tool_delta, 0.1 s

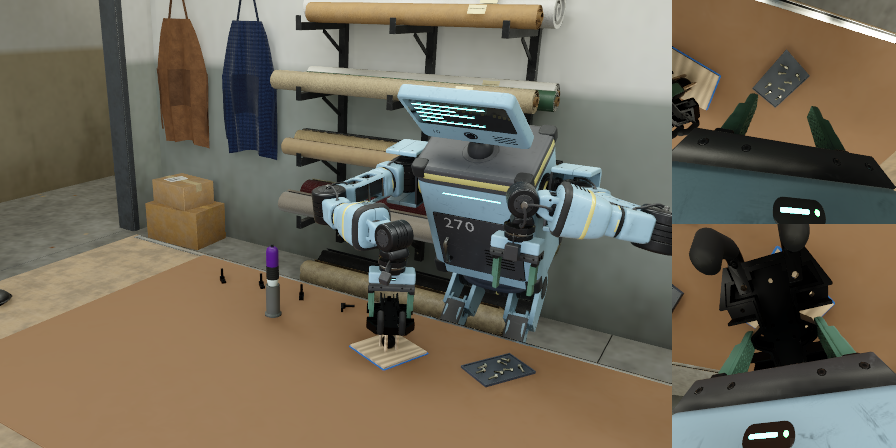R 145 724 1481, 0 100 0, -100 0 5, 81. L 420 610 1409, 0 100 0, 84 0 -55, 70. Base. Camera 822, 0 31 95, 100 -2 0

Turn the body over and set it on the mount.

R500500501500500500490 L500500500 B500500500
